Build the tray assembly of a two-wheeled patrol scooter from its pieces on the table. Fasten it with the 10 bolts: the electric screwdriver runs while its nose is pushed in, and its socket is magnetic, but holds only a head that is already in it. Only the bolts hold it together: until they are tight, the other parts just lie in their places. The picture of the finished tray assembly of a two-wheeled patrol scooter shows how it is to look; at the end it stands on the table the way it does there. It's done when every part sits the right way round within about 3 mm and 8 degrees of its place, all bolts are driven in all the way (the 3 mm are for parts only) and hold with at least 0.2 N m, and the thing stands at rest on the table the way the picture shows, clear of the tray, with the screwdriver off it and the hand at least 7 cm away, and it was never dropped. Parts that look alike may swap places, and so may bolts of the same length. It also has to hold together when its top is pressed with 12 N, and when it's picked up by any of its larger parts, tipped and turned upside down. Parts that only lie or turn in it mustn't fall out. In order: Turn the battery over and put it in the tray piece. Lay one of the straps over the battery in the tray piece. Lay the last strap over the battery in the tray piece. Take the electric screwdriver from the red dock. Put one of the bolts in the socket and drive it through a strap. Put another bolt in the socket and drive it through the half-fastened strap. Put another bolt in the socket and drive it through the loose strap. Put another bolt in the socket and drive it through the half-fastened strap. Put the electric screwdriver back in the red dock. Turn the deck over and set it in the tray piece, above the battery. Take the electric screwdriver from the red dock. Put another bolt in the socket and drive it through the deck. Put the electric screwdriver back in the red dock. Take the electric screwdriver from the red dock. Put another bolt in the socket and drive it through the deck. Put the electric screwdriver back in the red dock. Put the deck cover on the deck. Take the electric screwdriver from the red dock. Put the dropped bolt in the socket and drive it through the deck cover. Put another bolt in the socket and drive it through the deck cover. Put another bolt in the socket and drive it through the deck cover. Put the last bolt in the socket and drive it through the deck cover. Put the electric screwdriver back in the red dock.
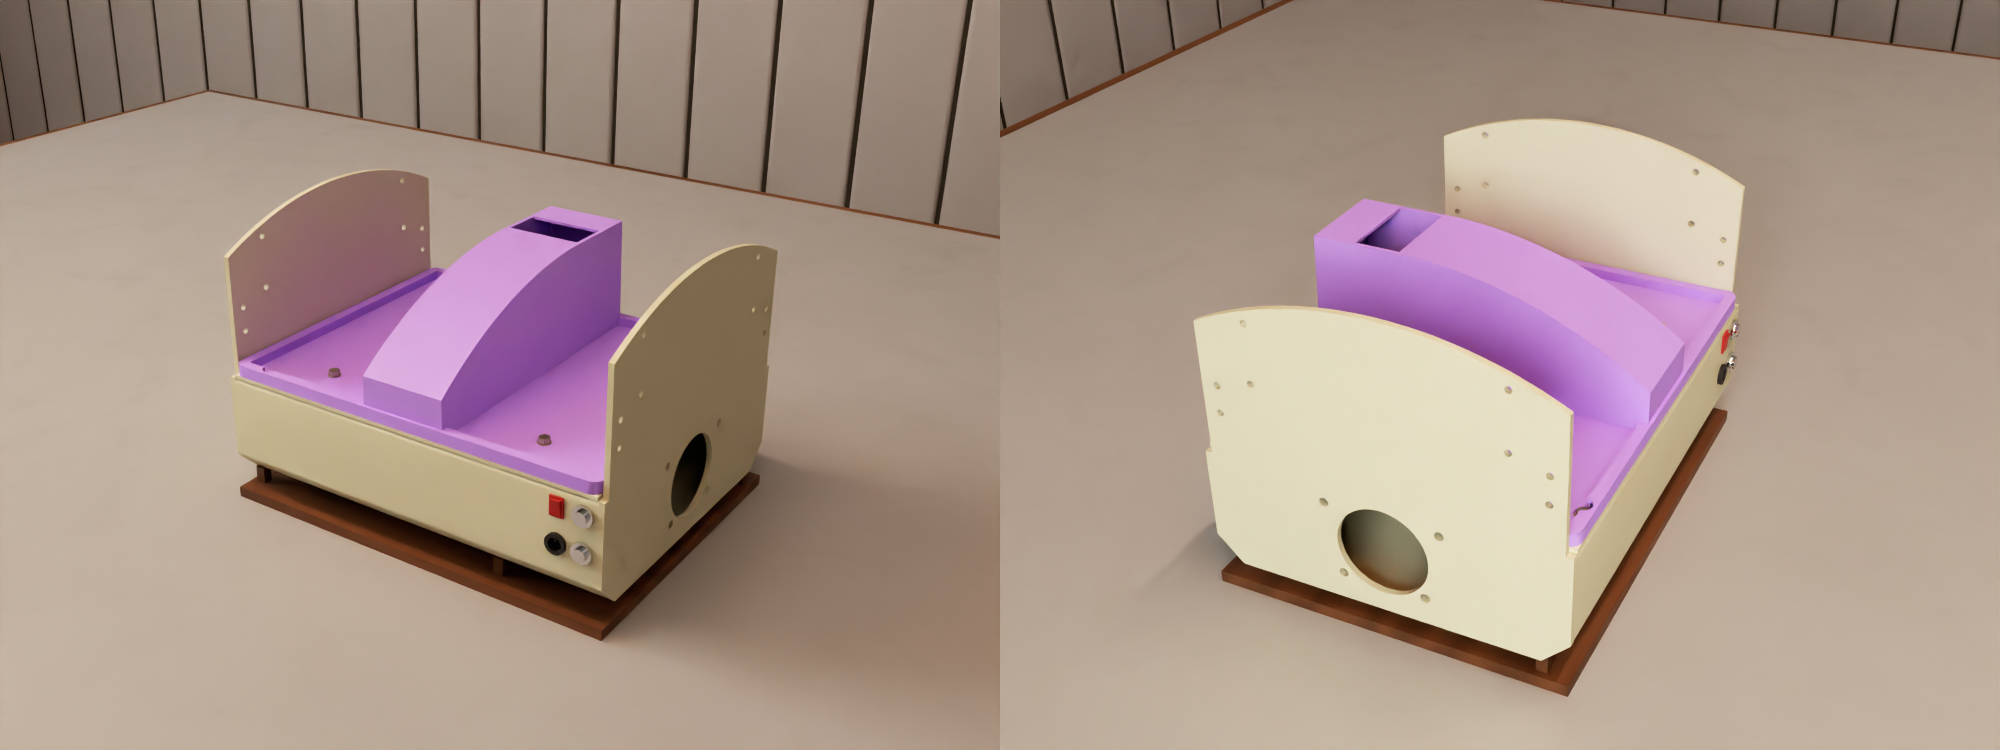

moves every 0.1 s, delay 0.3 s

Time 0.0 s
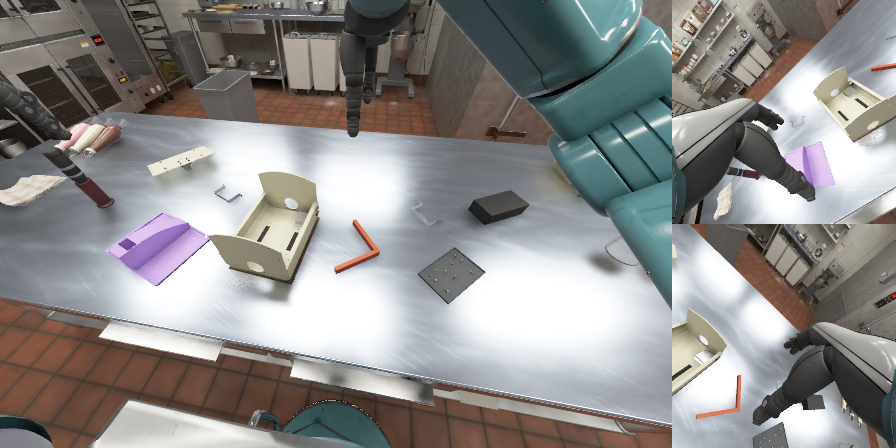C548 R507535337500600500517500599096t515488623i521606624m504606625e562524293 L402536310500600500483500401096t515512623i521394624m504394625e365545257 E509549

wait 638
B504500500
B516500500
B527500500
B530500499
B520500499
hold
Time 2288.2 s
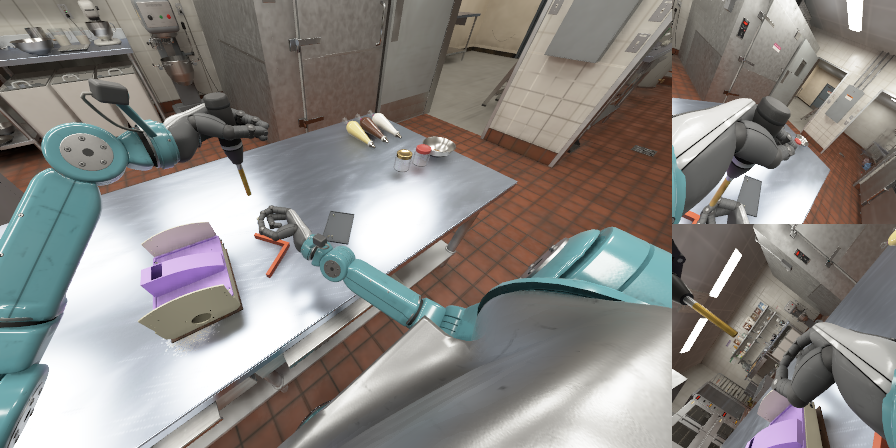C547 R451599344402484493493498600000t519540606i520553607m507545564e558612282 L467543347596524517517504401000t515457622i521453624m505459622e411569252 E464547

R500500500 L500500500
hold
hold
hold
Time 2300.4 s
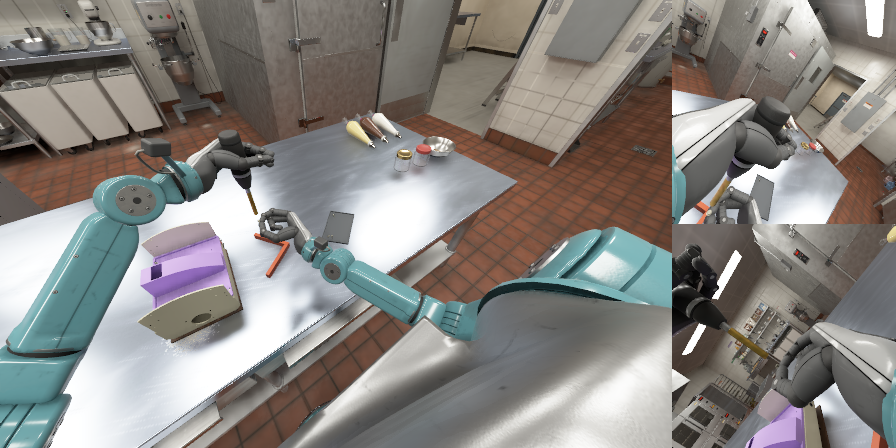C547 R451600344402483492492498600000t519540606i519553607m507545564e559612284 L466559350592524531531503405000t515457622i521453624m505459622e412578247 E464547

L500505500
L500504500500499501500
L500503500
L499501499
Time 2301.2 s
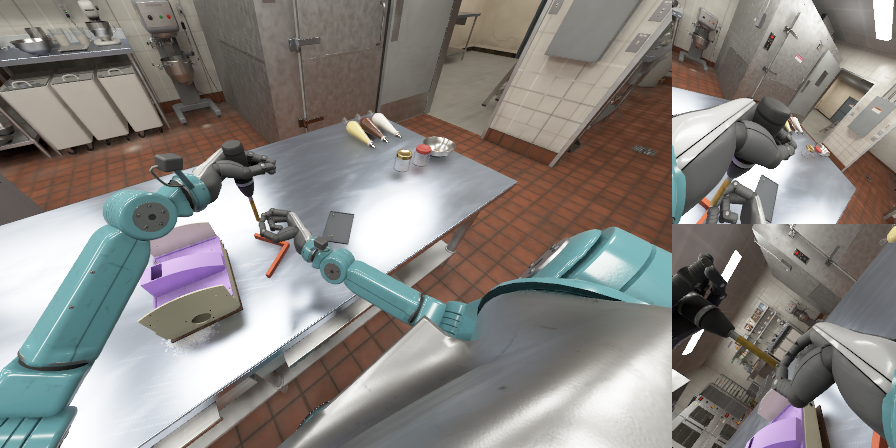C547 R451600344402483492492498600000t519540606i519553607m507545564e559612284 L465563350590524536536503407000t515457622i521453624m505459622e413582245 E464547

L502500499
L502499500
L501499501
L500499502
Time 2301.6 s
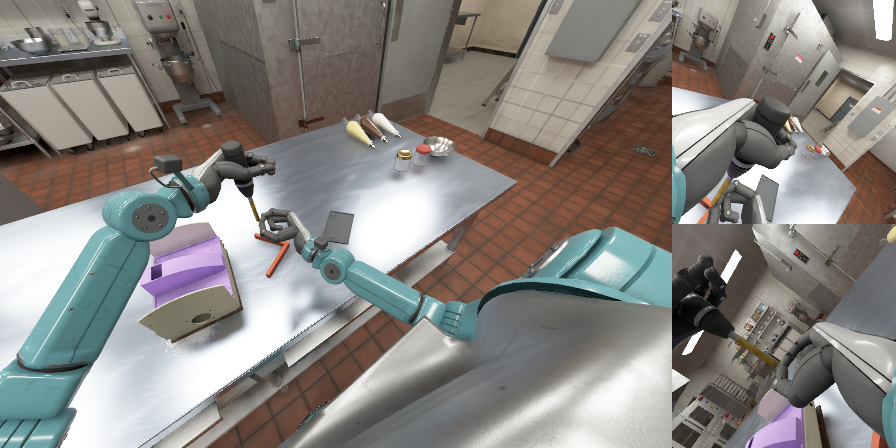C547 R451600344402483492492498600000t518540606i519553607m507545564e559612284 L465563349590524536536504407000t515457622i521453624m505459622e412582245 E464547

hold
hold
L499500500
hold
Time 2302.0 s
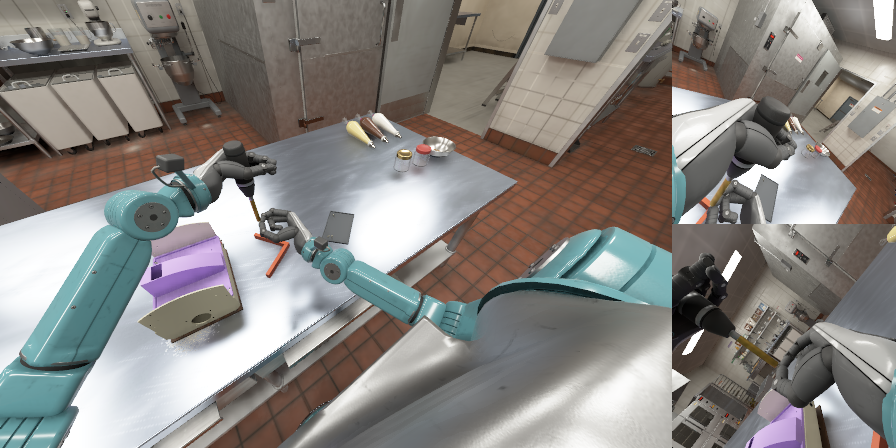C547 R451600344402483492492498600000t518540606i519553607m507545564e559612284 L466563350590524536536503407000t515457622i521453624m505459622e413582245 E464547

L499500499
hold
L500499499
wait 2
L501500500
L501500501
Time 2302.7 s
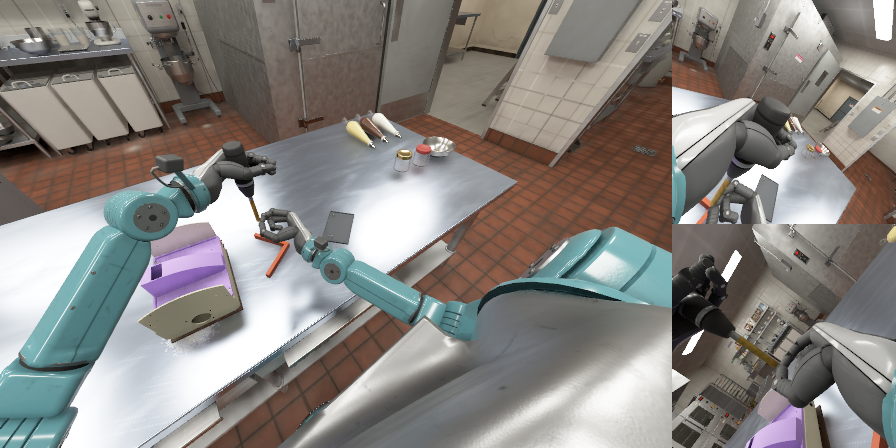C547 R451600344402483492492498600000t518540606i519553607m507545564e559612284 L466563350590524536536503407000t515457622i521453624m505459622e413582245 E464547

hold
hold
Rt500503498 L499500500
hold
L499499500
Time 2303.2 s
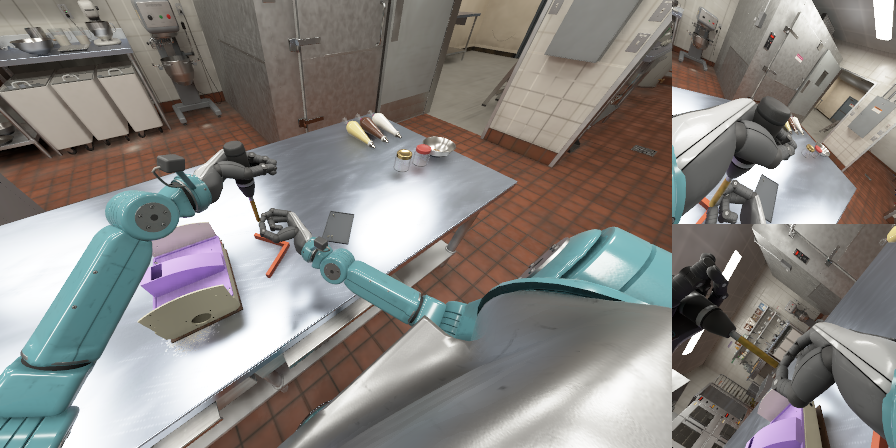C547 R451600344402483492492498600000t518540606i519553607m507545564e559612284 L466563350590524536536503407000t515457622i521453624m505459622e413582245 E464547

L499499499
hold
L500499499
L501499499
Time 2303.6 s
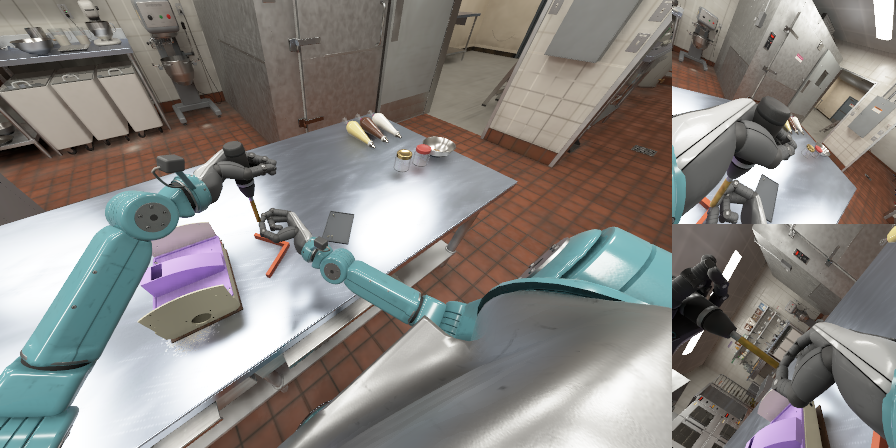C547 R451600344402483492492498600000t518540606i519553608m507545564e559612284 L466563350590524536536503407000t515457622i521453624m505459622e413582245 E464547

L502499500
hold
L500500500
L499497500
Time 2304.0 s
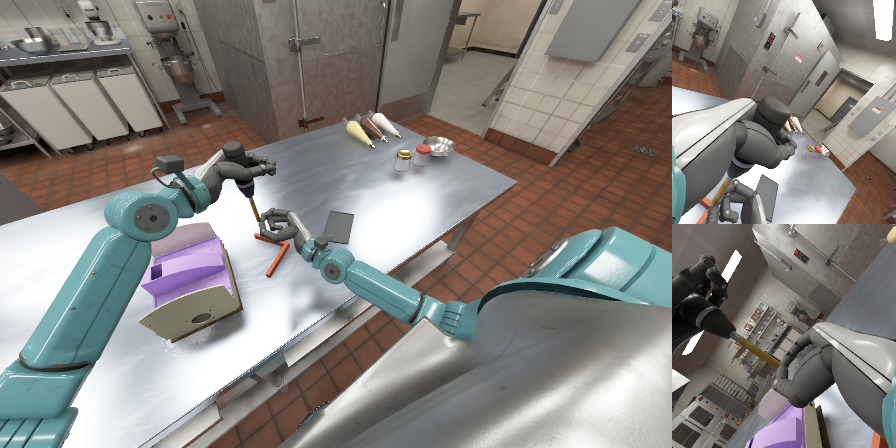C547 R451600344402483492492498600000t518540606i519553608m507545564e559612284 L466563350590524536536503407000t515457622i521453624m505459622e413582245 E464547

L499492500
L500486501
L500485503
Rt500502499i500498499 L499489503
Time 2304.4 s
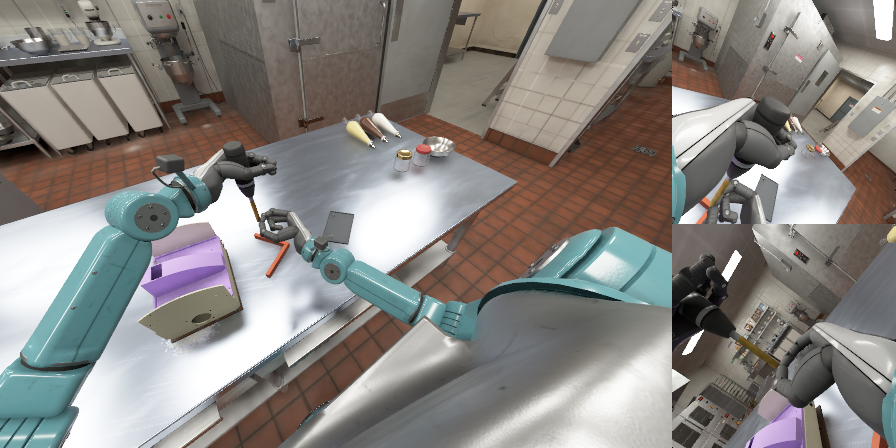C547 R451600344402483492492498600000t518540606i519553608m507545564e559612284 L466563350590524536536503407000t515457622i521453624m505459622e413582245 E464547

L500495502
L500501499
hold
L500501499
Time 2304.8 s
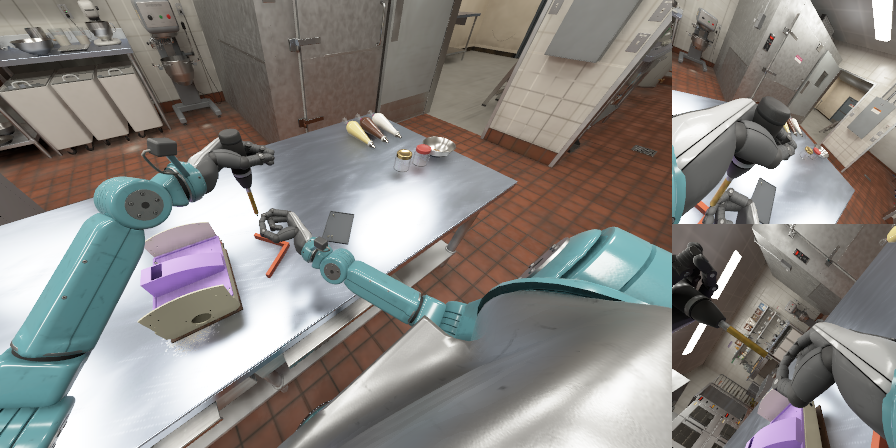C547 R451600344402483492492498600000t518541605i519552607m507545564e559612284 L466558351590524536536503407000t515457622i521453624m505459622e413579247 E464547

hold
hold
hold
hold
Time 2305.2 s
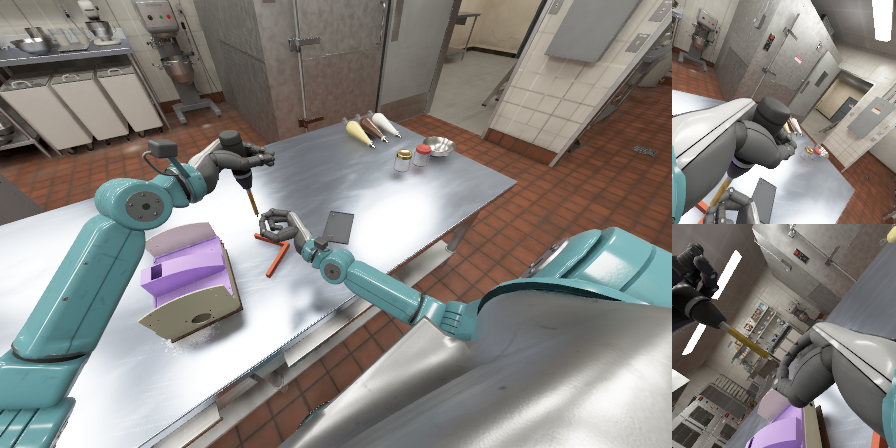C547 R451600344402483492492498600000t518541605i519552607m507545564e559612284 L466559351590524536536503407000t515457622i521453624m505459622e413580247 E464547

hold
hold
hold
hold
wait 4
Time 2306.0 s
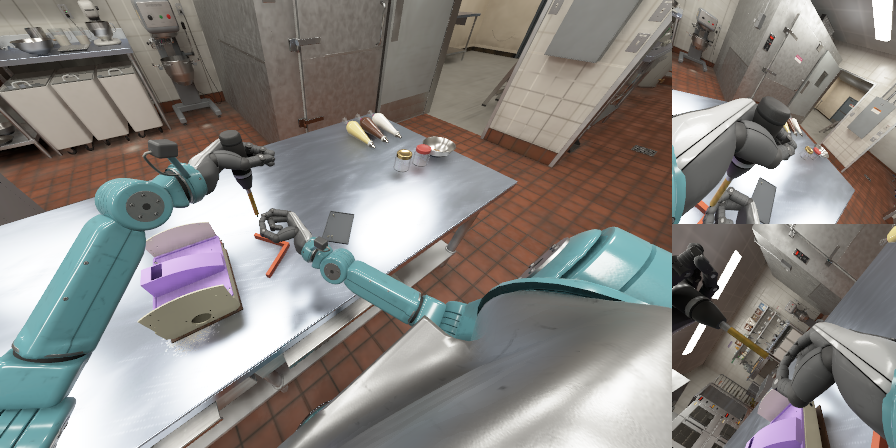C547 R451600344402483492492498600000t518541605i519552607m507545564e559612284 L466559351590524536536503407000t515457622i521453624m505459622e413580247 E464547

Lt513468481
hold
hold
hold
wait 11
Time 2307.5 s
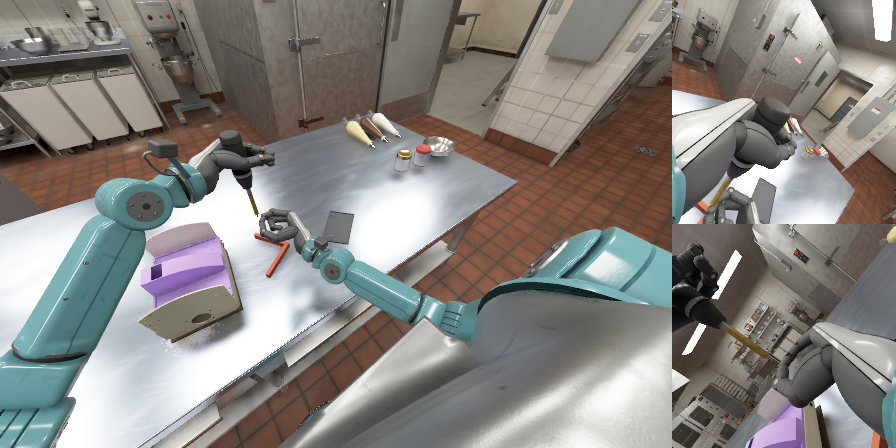C547 R451600344402483492492498600000t518541605i519552607m507545564e559612284 L466559351590524536536503407000t515457622i521453624m505459622e413580247 E464547

hold
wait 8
Li496533478
hold
hold
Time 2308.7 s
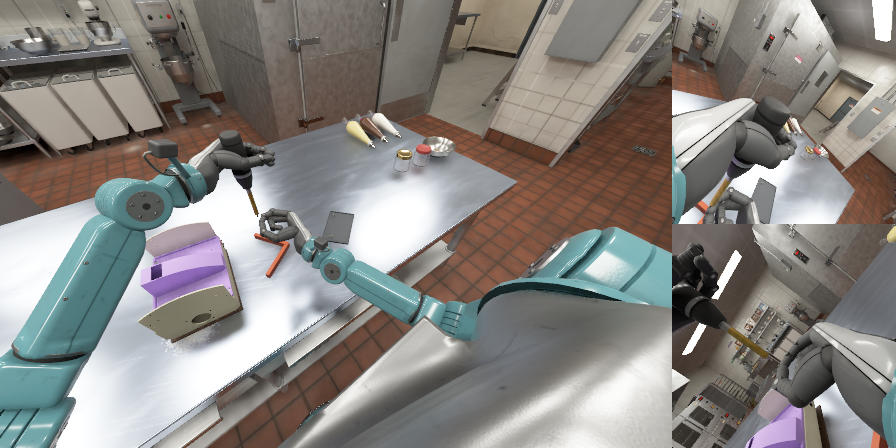C547 R451600344402483492492498600000t518541605i519552607m507545564e559612284 L466559351590524536536503407000t515457622i521453624m505459622e413580247 E464547

Lt512468482
hold
hold
hold
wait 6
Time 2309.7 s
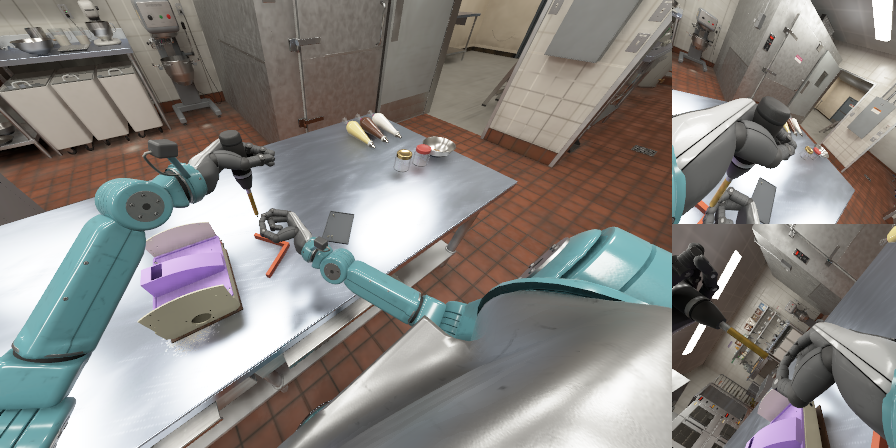C547 R451600344402483492492498600000t518541605i519552607m507545564e559612284 L466559351590524536536503407000t515457622i521452625m505459622e413580247 E464547

hold
hold
hold
hold
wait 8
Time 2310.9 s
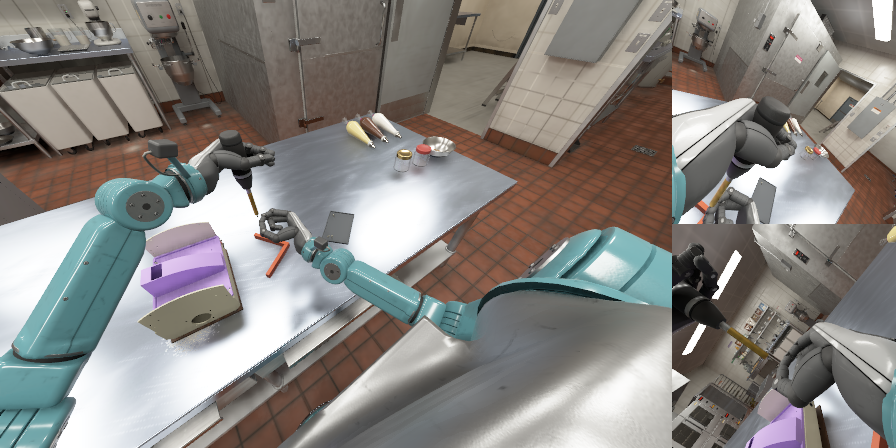C547 R451600344402483492492498600000t518541605i519552607m507545564e559612284 L466559351590524536536503407000t515457622i521452625m505459622e413580247 E464547

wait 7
Lt512469482
hold
hold
hold
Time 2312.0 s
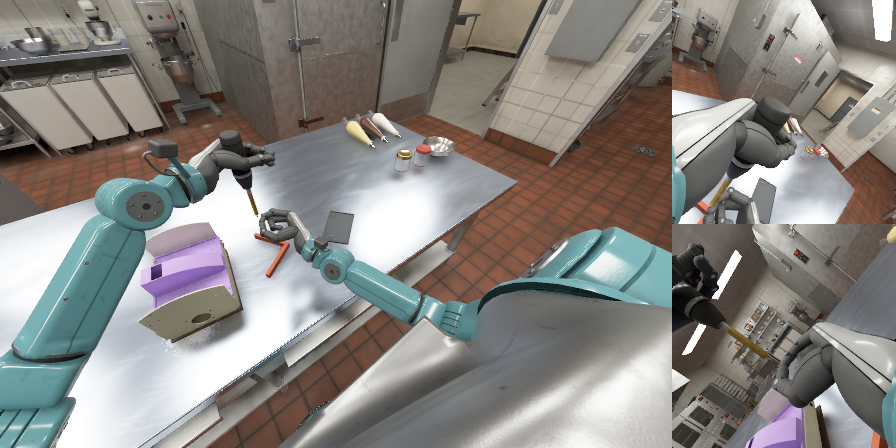C547 R451600344402483492492498600000t518541605i519552607m507545564e559612284 L466559351590524536536503407000t515457622i521452625m505459622e413580247 E464547

hold
hold
hold
hold
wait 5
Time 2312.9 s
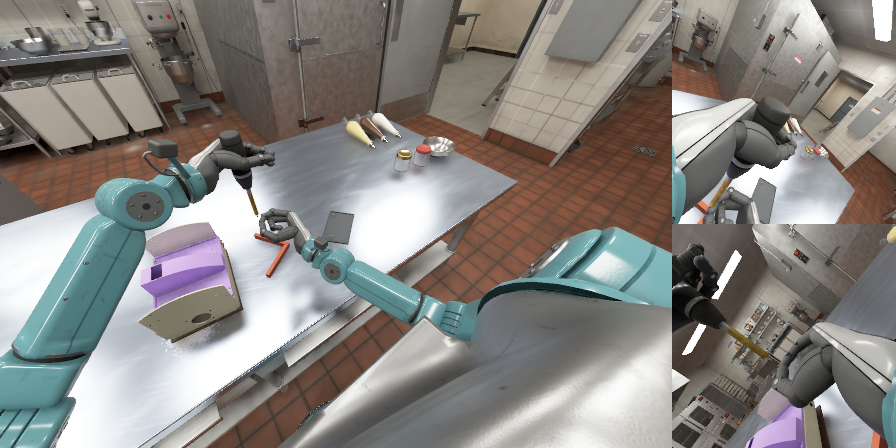C547 R451600344402483492492498600000t518541605i519552607m507545564e559612284 L466559351590524536536503407000t515457622i521452625m505459622e413580247 E464547

hold
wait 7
R502501499 L498500499
R510503495t499500500i500500499m500500502 L490504494500497501500
R518505492500500499500t499496500i499504500m500499505 L480508487500494501500
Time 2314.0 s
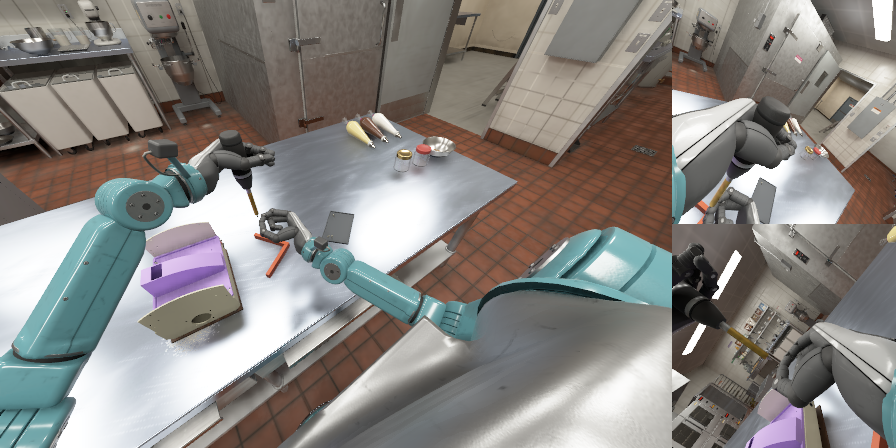C547 R451600344402483492492498600000t518541605i519552607m507545564e559612284 L466559351590524536536503407000t515457622i521452625m505459622e413580247 E464547

R519502492501499494500t499494501i499507501m500499508 L470513479500492500500
R514498494502498487500t500494501m500500504 L463516475500490500500
R507492496503496478500m500500502 L459518473500489500500
R502487499504495472500m499500502 L458519473500489500500
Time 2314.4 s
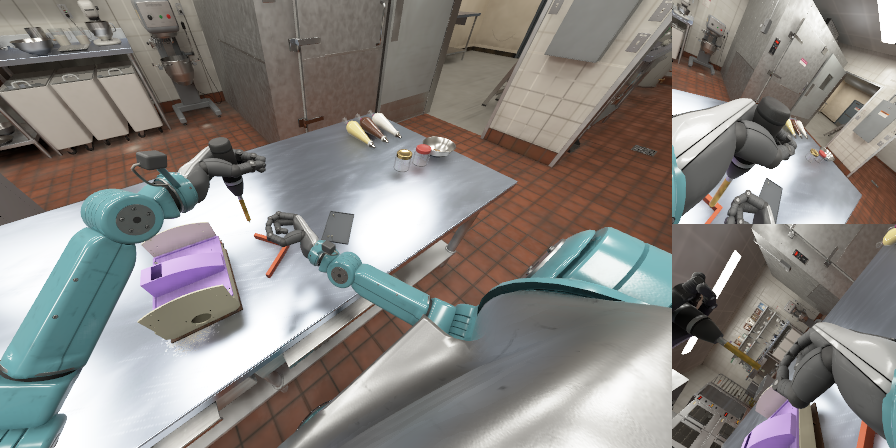C547 R456601342402485492492498600000t517539605i519555607m507544568e563611283 L460561347588524541541504409000t515457622i521452625m505459622e411582243 E464547

R500485501504495469500 L460520474500489500500
R499486501505496468500m500500502 L464522478499490501500
R499488502505496468500m500500502e484492542 L477528486499493501500
R500490503505495468500 L490536494
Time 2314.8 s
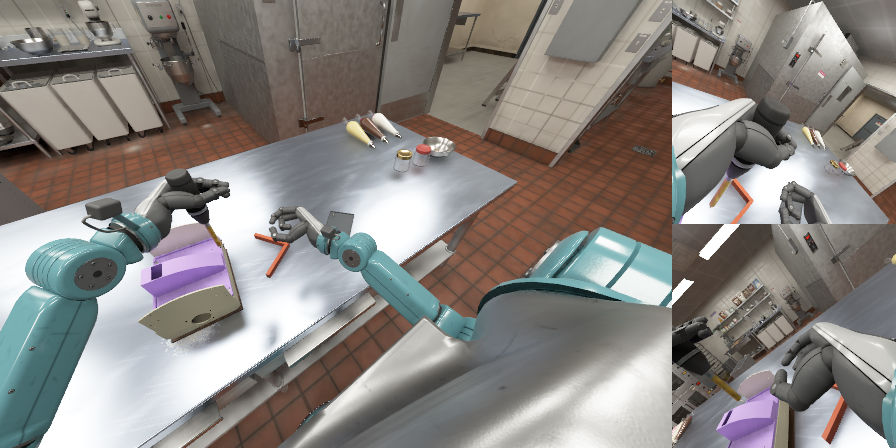C547 R459599341403519486486497599002t518534606i518559608m506544572e562613276 L442569336580523555556504417000t515457622i521452625m505459622e406591227 E464547

R501493505506495468500 L498541498500499500500
R502495506507495468500 L500540498
R502497505507495469500 L500533498
R502499504508495469500 L500523500e498500496
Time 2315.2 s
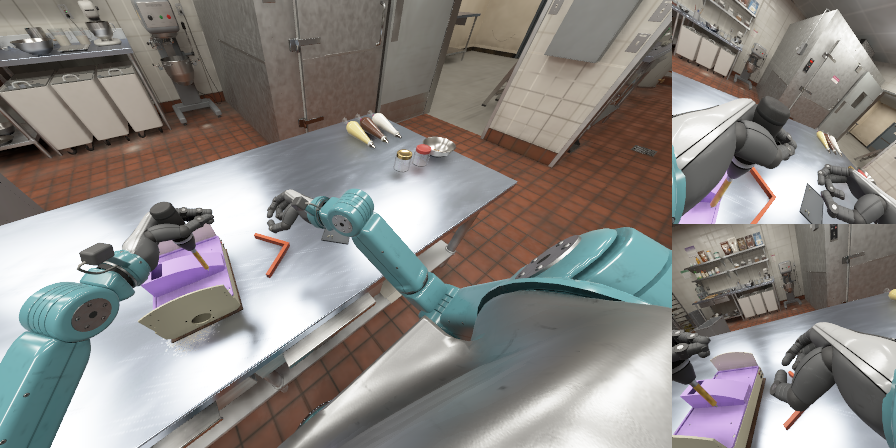C547 R459595342423561484478498598003t518534606i518560608m506544574e555610292 L433583331575524562563504422000t515457622i521452625m505459622e405597215 E464547

R501502503509495469500 L500511501
R500505502509496470500
R501509504508500474500
R505513508507505480500
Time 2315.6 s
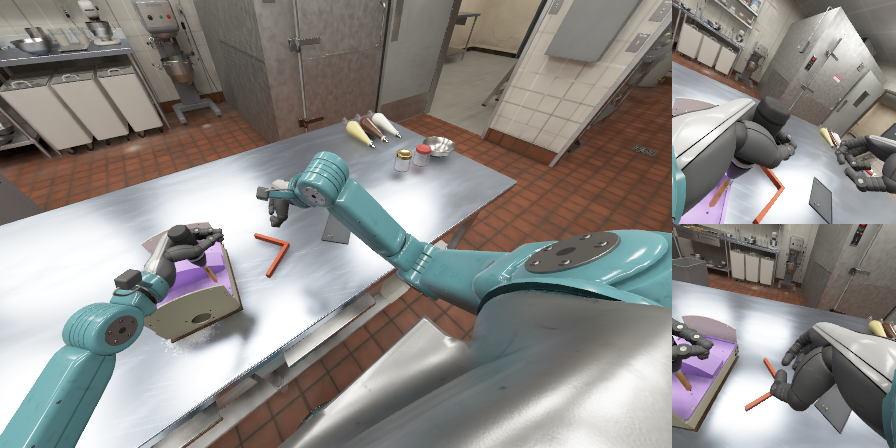C547 R462595344459591489471499596003t518534606i518560608m506544574e545600311 L433595331575523562563504422000t515457622i521452625m505459622e407599211 E464547

R512518516506513490500
R518523524505520499500
R523526530504526505500
R525525534505529509500
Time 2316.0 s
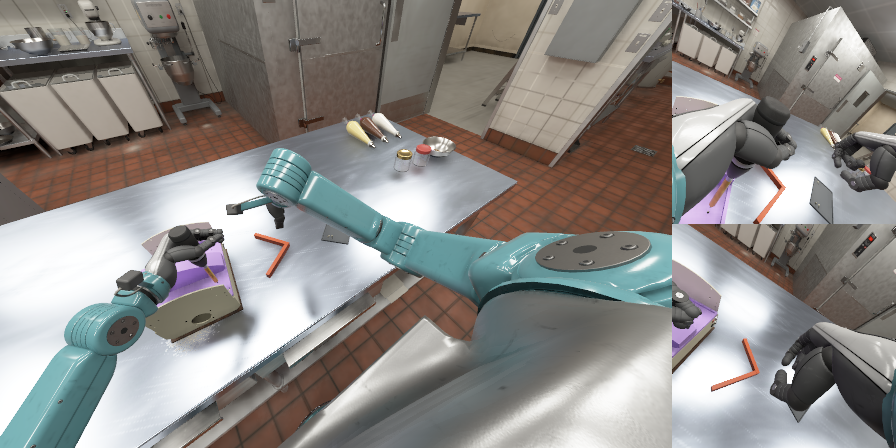C547 R464600347492600500474498597003t518534606i518560608m506544574e536592319 L433595331575523562563504422000t515457622i521452625m505459622e406599211 E464547

R525526535505530510500e515510490
R525527535505530510500
R526528534506530511500
R527529532506530511500
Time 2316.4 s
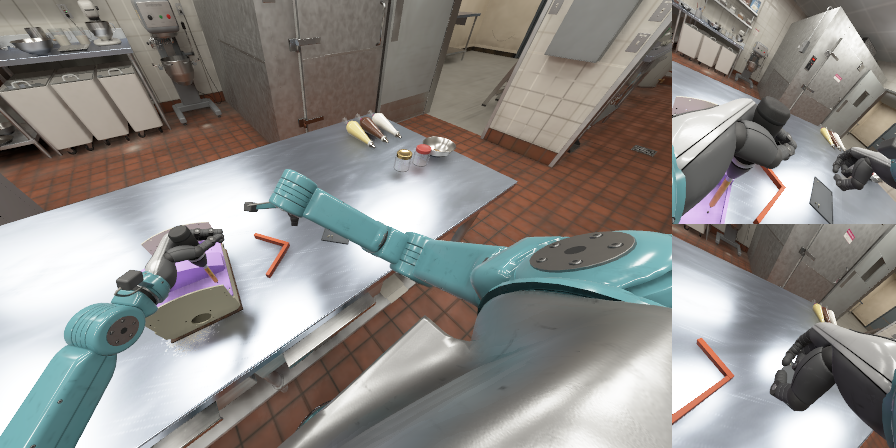C547 R474611361486599511513491599003t518534606i518560608m506544574e541596315 L433595331575523562563504422000t515457622i521452625m505459622e406599211 E464547

R526529531505530510500
R523528531505530510500
R522528532506530510500e487500499
R523528532506530510500 Li496534477
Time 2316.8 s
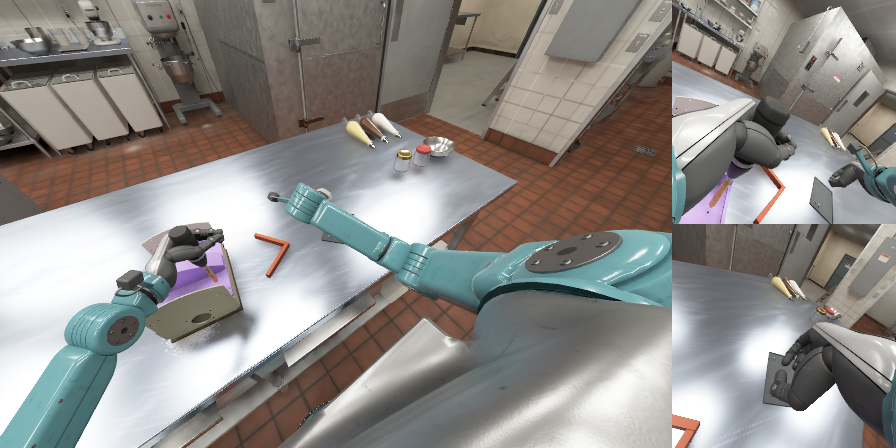C547 R485623376480595525556490582003t518534606i518560608m506544574e544600311 L433595331575523562563504422000t515457622i521452625m505459622e406599211 E464547

R522526531505528510500 L500500500
R518524527504524509500
R511523517503515505500
R503520507501507502500
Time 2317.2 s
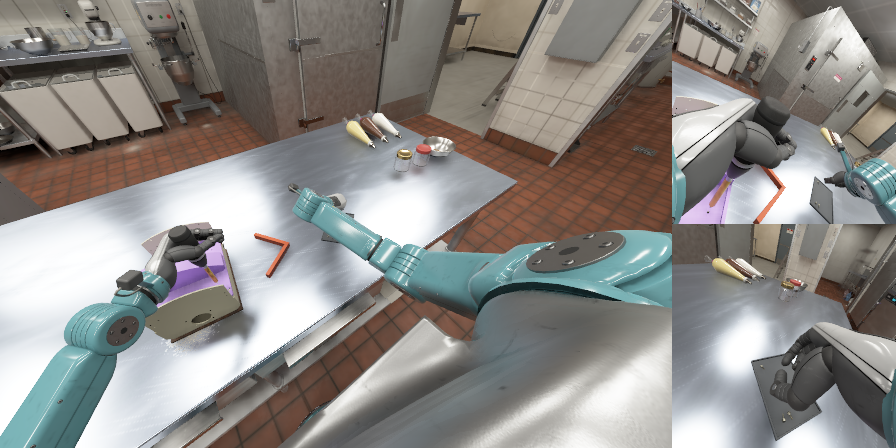C547 R495635390481589541587496549003t518534606i518560608m506544574e538600310 L433595331575523562563504422000t515457622i521452625m505459622e406599211 E464547

R500512501
hold
hold
hold
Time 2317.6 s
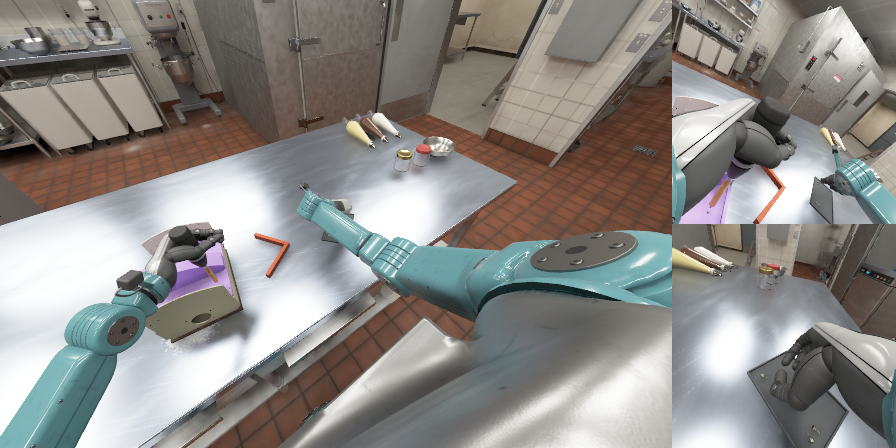C547 R499644397484587547595500532003t518534606i518560608m506544574e532597312 L433596331575523562563504422000t515457622i521452625m505459622e406599211 E464547

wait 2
R500500500
E514500
E541501
E575501
E604501
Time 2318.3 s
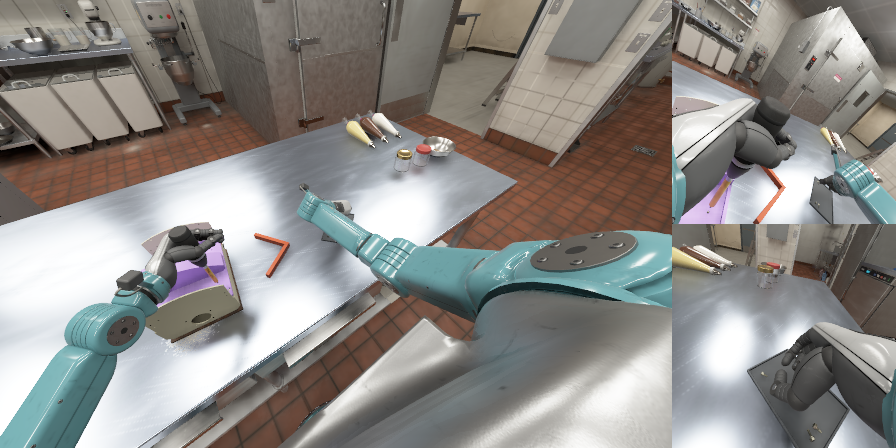C547 R499644396484587547595500532003t518534606i518560608m506544574e531597311 L433596331575523562563504422000t515457622i521452625m505459622e406599211 E464547

E620501
E620501
E603501
E570501
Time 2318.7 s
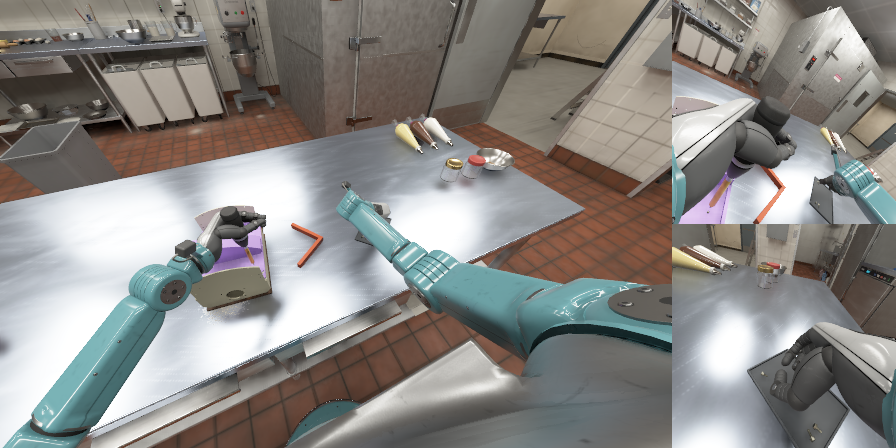C547 R543644390497587550600500506003t518534606i518560608m506544574e551597300 L462595345589523540540504409000t515457622i521452625m505459622e404599236 E479547

hold
hold
hold
Lt512469483
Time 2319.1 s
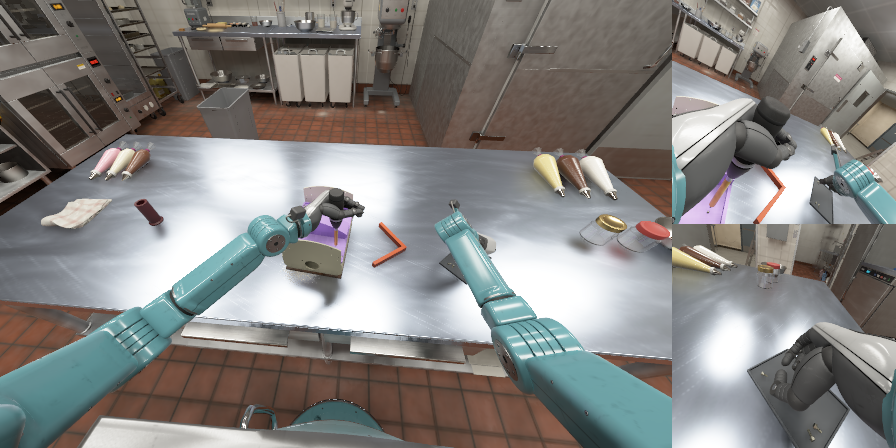C547 R610644353520587546592500460003t518534606i518560608m506544574e577597269 L517595349597523496495504400000t515457622i521452625m505459622e417599278 E506548

hold
hold
hold
hold
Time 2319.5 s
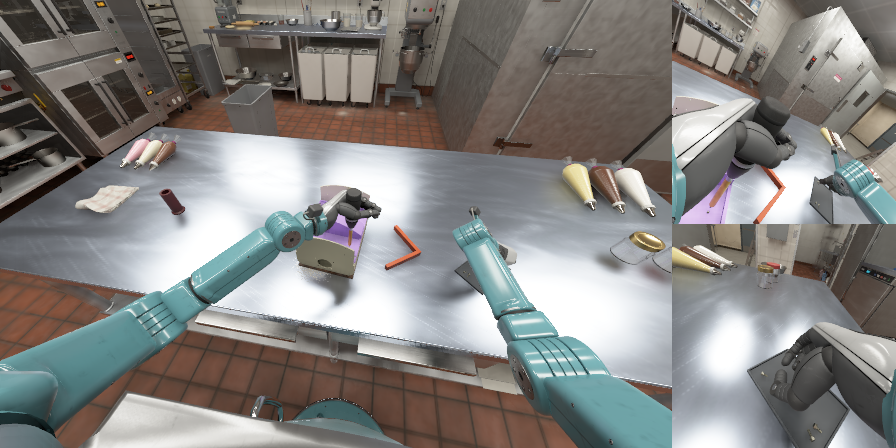C547 R616644348522587545590500456003t518534606i518560608m506544574e579597265 L523595348597523491490504401000t515457622i521452625m505459622e419599282 E509548

Lt512469482
hold
hold
hold
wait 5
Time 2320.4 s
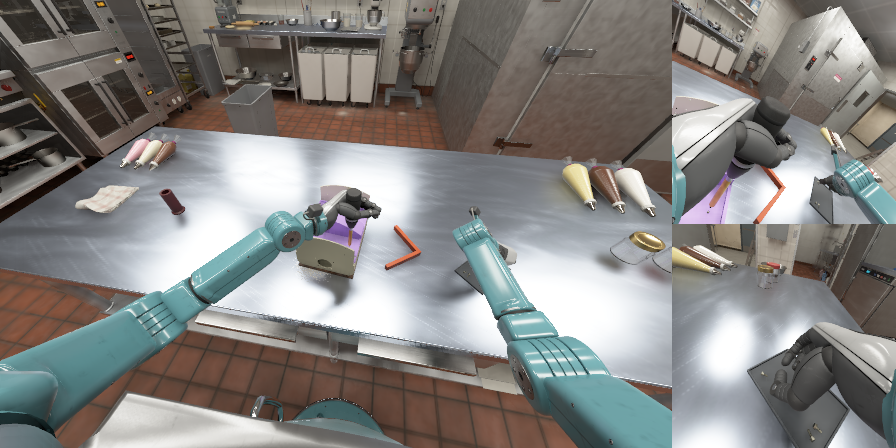C547 R616644348522587545590500456003t518534606i518560608m506544574e579597265 L523595348597523491490504401000t515457622i521452625m505459622e419599282 E509548

hold
hold
hold
hold
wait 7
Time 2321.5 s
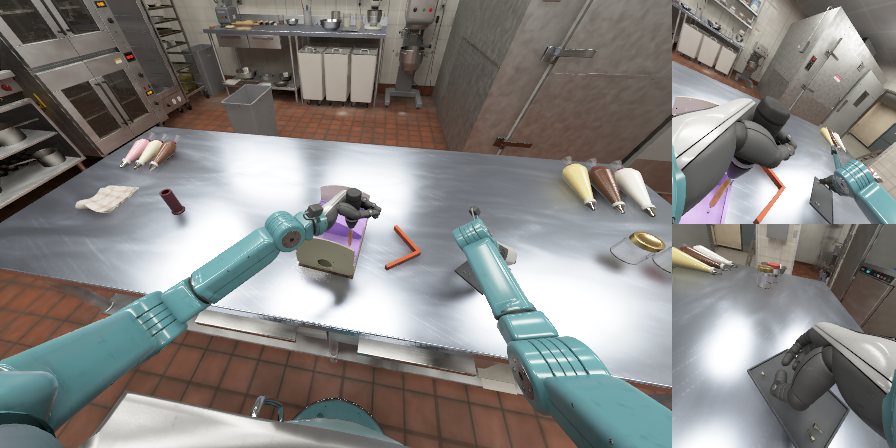C547 R616644348522587545590500456003t518534606i518560608m506544574e579597265 L523595348597523491490504401000t515457622i521452625m505459622e419599282 E509548

hold
hold
hold
hold
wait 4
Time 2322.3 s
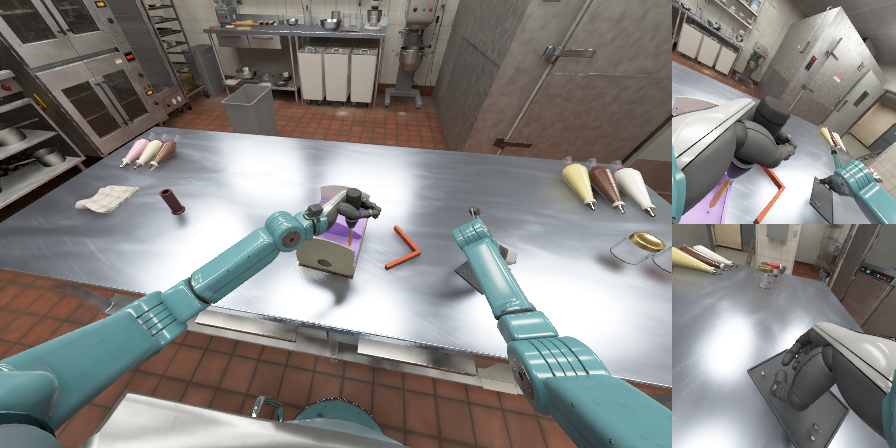C547 R616644348522587545590500456003t518534606i518560608m506544574e579597265 L523595348597523491490504401000t515457622i521452625m505459622e419599282 E509548

hold
hold
hold
hold
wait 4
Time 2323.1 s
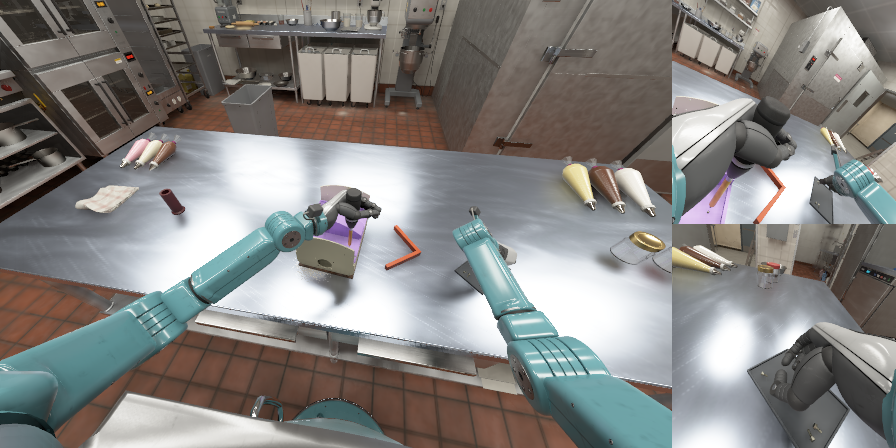C547 R616644348522587545590500456003t518534606i518560608m506544574e579597265 L523595348597523491490504401000t515457622i521452625m505459622e419599282 E509548

hold
hold
hold
hold
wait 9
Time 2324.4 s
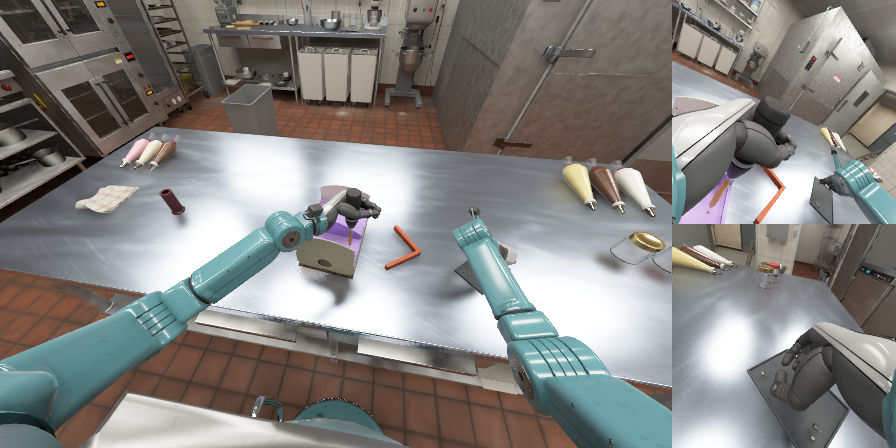C547 R616644348522587545590500456003t518534606i518560608m506544574e579597265 L523595348597523491490504401000t515457622i521452625m505459622e419599282 E509548

Lt511469483
hold
hold
hold
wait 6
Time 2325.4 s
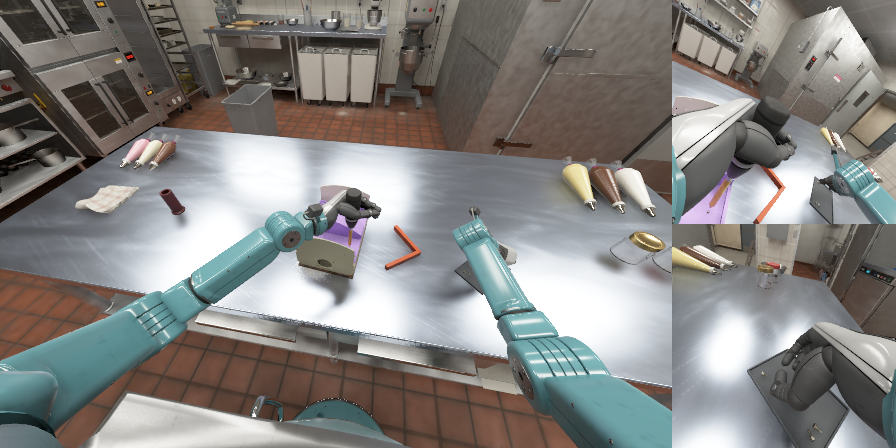C547 R616644348522587545590500456003t518534606i518560608m506544574e579597265 L523595348597523491490504401000t515457622i521453625m505459622e419599282 E509548

hold
hold
hold
hold
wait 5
